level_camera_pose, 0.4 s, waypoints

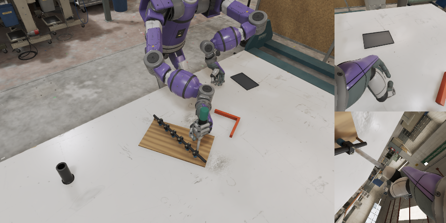R 82 652 556, -77 2 -64, 64 3 -77, 0, tips 35 64 103, 20 38 68, 5 37 67, -10 35 60. L 281 796 1037, -13 76 -63, -79 -47 -40, 4, tips 17 -33 107, 18 -60 108, 6 -43 74, -10 -40 66. Base. Camera 1596, 0 69 72, 100 -1 0
R521663389423502436564503423000t500500500i500500500m500500500r500500500 L570699509487576437421453460004t500500500i500500500m500500500r500500500 B500500500

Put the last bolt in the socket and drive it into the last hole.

R520664389423502436564503423000t499501499i501508489m500508493r499509493 L570699509487576437421453460003t500499500i500501500
